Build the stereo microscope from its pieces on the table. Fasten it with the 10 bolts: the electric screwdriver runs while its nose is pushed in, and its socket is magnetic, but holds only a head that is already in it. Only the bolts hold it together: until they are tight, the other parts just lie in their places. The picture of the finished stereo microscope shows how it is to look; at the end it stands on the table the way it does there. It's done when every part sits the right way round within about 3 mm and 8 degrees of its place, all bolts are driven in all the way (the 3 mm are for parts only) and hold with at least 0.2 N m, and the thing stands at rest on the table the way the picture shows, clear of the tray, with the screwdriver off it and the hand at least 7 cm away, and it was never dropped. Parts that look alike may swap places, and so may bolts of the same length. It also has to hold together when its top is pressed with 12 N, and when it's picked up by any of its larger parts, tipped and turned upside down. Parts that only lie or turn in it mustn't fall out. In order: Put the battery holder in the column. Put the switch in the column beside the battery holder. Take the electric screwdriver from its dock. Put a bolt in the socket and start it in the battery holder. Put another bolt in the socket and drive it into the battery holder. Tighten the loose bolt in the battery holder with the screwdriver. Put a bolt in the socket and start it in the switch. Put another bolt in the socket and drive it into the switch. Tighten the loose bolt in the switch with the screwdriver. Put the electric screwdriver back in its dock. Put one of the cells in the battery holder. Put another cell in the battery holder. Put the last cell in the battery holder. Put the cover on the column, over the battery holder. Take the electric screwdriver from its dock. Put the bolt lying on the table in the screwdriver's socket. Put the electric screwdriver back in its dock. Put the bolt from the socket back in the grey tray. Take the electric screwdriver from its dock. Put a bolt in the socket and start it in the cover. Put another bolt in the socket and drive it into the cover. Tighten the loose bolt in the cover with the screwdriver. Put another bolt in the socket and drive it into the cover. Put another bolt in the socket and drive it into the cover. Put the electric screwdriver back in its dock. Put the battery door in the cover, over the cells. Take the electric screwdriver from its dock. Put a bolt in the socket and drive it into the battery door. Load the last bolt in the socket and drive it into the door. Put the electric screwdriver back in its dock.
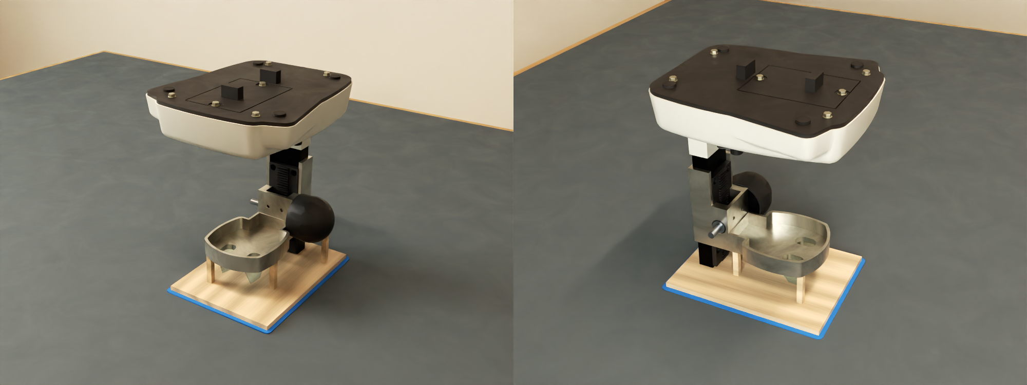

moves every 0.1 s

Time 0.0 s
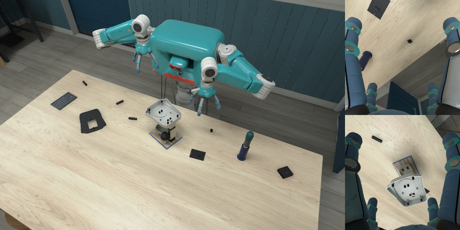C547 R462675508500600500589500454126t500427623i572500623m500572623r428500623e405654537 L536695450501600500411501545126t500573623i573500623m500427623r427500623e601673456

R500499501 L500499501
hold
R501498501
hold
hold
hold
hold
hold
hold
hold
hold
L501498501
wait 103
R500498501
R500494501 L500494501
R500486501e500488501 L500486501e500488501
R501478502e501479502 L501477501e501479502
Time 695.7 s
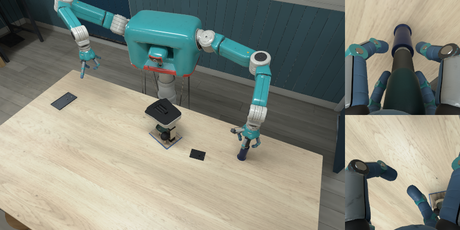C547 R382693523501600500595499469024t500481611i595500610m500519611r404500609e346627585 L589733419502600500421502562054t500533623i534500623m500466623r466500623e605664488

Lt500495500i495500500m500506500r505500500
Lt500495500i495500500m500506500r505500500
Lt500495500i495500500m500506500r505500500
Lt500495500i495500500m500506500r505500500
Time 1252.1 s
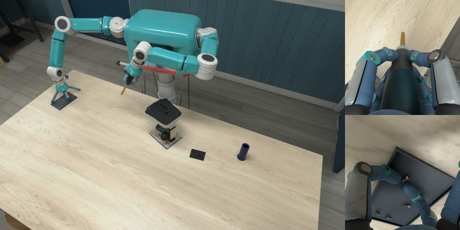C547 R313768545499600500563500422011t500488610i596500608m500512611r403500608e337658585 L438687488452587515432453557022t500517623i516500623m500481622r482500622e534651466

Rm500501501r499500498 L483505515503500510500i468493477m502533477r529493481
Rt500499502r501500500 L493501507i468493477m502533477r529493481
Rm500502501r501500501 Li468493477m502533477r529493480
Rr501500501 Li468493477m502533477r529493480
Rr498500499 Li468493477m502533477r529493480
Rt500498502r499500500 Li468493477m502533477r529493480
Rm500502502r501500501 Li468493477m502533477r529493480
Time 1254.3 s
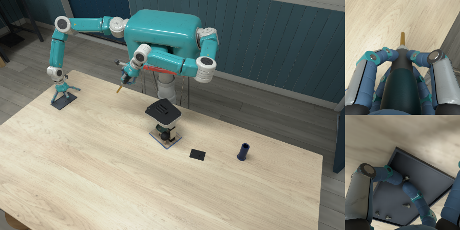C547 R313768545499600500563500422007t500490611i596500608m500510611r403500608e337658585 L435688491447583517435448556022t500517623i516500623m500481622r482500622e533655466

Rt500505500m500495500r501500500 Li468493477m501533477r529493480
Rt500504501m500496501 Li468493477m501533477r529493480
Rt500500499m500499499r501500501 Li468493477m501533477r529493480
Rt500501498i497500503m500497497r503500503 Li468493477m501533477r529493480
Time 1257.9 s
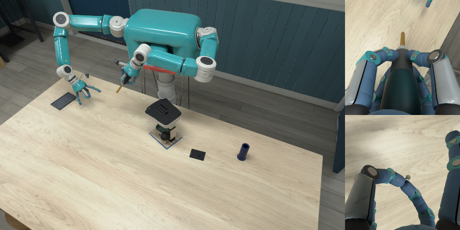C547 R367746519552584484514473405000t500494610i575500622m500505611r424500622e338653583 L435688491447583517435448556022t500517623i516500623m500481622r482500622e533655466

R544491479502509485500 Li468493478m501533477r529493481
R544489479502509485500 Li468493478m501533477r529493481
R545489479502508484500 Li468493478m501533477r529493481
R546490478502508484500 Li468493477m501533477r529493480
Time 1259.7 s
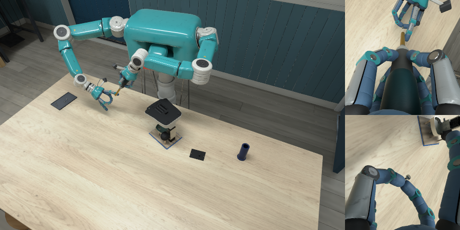C547 R405739501578558476482483403000t500495611i575500622m500506611r424500622e339665567 L430696492447583517435448556022t500517623i516500623m500481622r482500622e528659467

Rm500479479 L483525506i468493478m501533477r529493481
L488518506i468493478m501533477r529493481
L493510505i468493478m501533477r529493481
L497503503i468493478m501533477r529493481
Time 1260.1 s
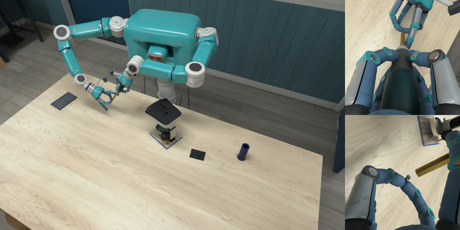C547 R405739501578558476482483403000t500495611i575500622m500506611r424500622e339665567 L425705494447583517435448556022t500517623i516500623m500481622r482500622e523664468

L499499501i468493478m501533477r529493481
L500498501i468493478m501533477r529493481
Li468493478m501533477r529493481
Li468493478m501533477r529493481
Li468493478m501533477r529493481
Li468493478m501533477r529493481
Li468493478m501533477r529493481
Li468493478m501533477r529493481
Li468493478m501533477r529493481
Li468493478m501533477r529493481
Li468493478m501533477r529493481
Li468493478m501533477r529493481
Li468493478m501533477r529493481
Rt500513488 Li468493478m501533477r529493481
L501498501i468493478m501533477r529493481
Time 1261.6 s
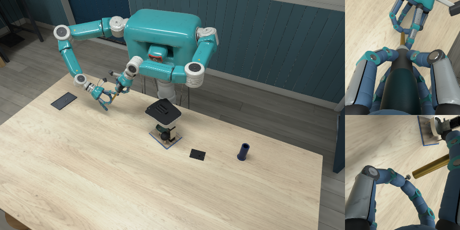C547 R405739501578558476482483403000t500495611i575500622m500506611r424500622e339665567 L424706494447583517435448556022t500517623i516500623m500481622r482500622e523665468

L501500501i468493478m501533477r529493481
L500501500i468493478m501533477r529493481
L499501500i468493478m501533477r529493481
Li468493478m501533477r529493481
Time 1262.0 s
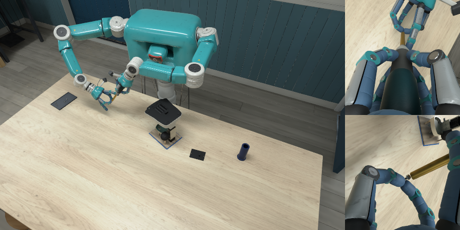C547 R405739501578558476482483403000t500495611i575500622m500506611r424500622e339665567 L424707494447583517435448556022t500517623i516500623m500481622r482500622e522665469

L500499502i468493478m501533477r529493481
Li468493478m501533477r529493481
L501498503500499500500i469493478m501533477r529493481
L501498503504493499500i468493478m501533477r529493481
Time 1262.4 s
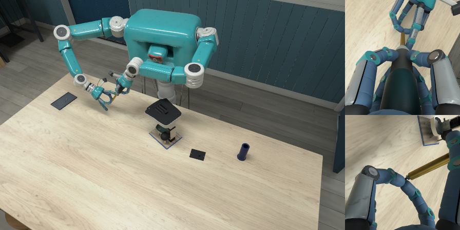C547 R405739501578558476482483403000t500495611i575500622m500506611r424500622e339665567 L424708495447583516435448555022t500517623i516500623m500481622r482500622e522666469

L501497502513480496500i468493478m501533477r529493481
L501498502520468493500i468493478m501533477r529493481
L500499502524462492500i468493477m501533477r529493480
L500499502526460493500i468493478m501533477r529493481
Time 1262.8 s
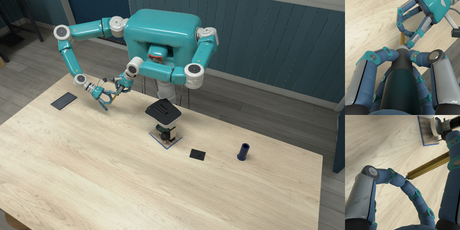C547 R405739501578558476482483403000t500495611i575500622m500506611r424500622e339665567 L424708495447583516417445509022t500517623i516500623m500481622r482500622e522667469

L501499502526459493500i468493478m501533477r529493481
L501498502525461493500i468493477m501533477r529493481
L500498502523464493500i468493478m501533477r529493481
L500498502518472495500i468493478m501533477r529493481
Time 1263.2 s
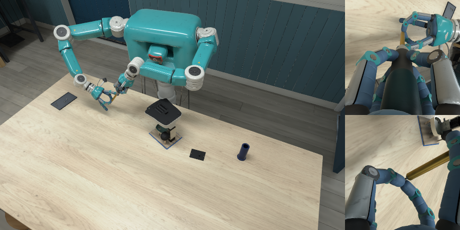C547 R405739501578558476482483403000t500495611i575500622m500506611r424500622e339665567 L424708495446583516423459450022t500517623i516500623m500481622r482500622e523670469

L501498501510485497500i468493478m501533477r529493481
Li468493477m501533477r529493481
Li468493478m501533477r529493481
Li468493478m501533477r529493481
Li468493478m501533477r529493481
Li468493477m501533476r529493480
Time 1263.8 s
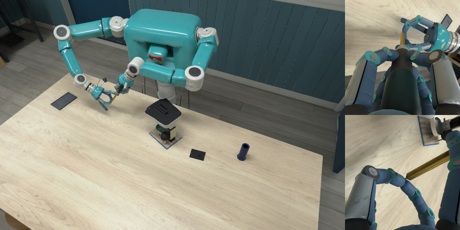C547 R405739501578558476482483403000t500495611i576500622m500505611r424500622e339665567 L424709495446583516433470432022t500517623i516500623m500481622r482500622e523670469

Li468493477m501533476r529493480
Li468493478m501533477r529493481
Li468493478m501533477r529493481
Li468493478m501533477r529493481
Li468493478m501533477r529493481
Rt500510491m500483484 Li468493478m501533477r529493481
Rt500504497m500494495 Li468493478m501533477r529493481
Rt500499500m500501500 Li468493478m501533477r529493481
Rt500498500m500502500 Li468493478m501533477r529493481
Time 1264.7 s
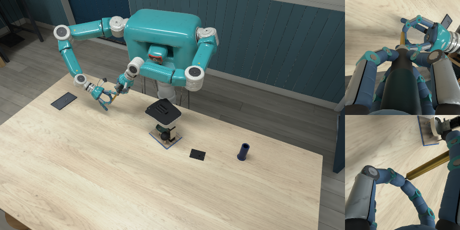C547 R405739501578558476482483403000t500494611i576500622m500506611r424500622e339665567 L424709495446583516433470432022t500517623i516500623m500481622r482500622e523670469

Rt500496500m500504500 Li468493477m501533476r529493481
Rt500495500m500505500 Li468493477m501533476r529493481
Rt500494500i510500495m500506500r490500495 Li468493477m501533477r529493481
Rt500496500i512500494r488500494 Li468493477m501533477r529493481
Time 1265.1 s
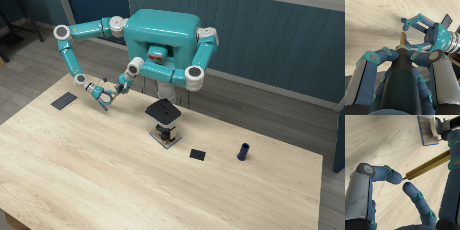C547 R405739501578558476482483403009t500488611i580500620m500511611r420500620e339665567 L424709495446583516433470432022t500517623i516500623m500481622r482500622e523670469

Ri514500492r488500493 Li468493477m501533477r529493481
Ri511500492r491500494 Li468493478m501533477r529493481
Ri508500494r495500496 Li468493478m501533477r529493481
R499497501i506500495r495500496 L501496501i468493477m501533477r529493481
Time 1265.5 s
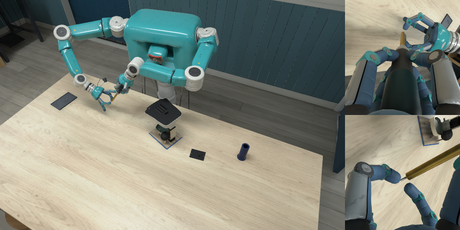C547 R405739501578558476482483403012t500487611i592500612m500513611r411500614e339665567 L424709495446583516433470432022t500517623i516500623m500481622r482500622e523670469

R497495502 L502494501i468493477m501533477r529492481
R490491504499500500500i502500498 L507487500i468493477m501533477r529492481
R482488506497498502500r497500497 L513481498499501500500i468493477m501533477r529492481
R470493507492492508500i502500498r497500497 L521476492496505499500i468493477m501533477r529492481
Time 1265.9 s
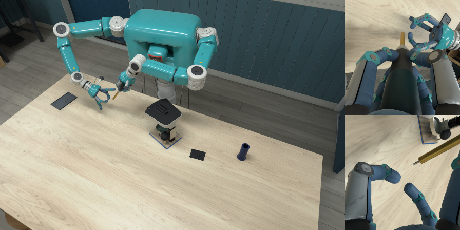C547 R399736502577559476485480403012t500487611i594500610m500513611r409500613e338662570 L428703495447583516432469433022t500517623i516500623m500481622r482500622e525668468

R460500509486485515500 L528473487493509497500i468493477m501533477r529492481
R455506510482480519500i503500497r496500497 L533471482490514495500i468493477m501533477r529492481
R452510511480476521500 L537469479488517494500i468493477m501533477r529492481
R450511512481474522500r497500497 L539468477488518494500i468493477m501533477r529492481
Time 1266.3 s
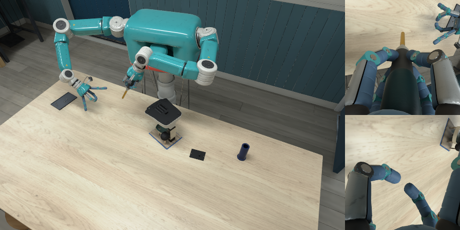C547 R378740506565573480524455414012t500487611i594500610m500513611r407500612e338659576 L443691486456589513418466455022t500517623i516500623m500481622r482500622e535659465

R450510512482473522500i502500498r497500497 L540468477489519493500i468493477m501533477r529492481
R450510512484471521500r497500497 L539471478489519493500i468493477m501533477r529492481
R448511513485469521500r495500495 L538472478490520493500i468493477m501533477r529492481
R449510513487469520500r494500495 L537474479490520493500i468493477m501533477r529492481
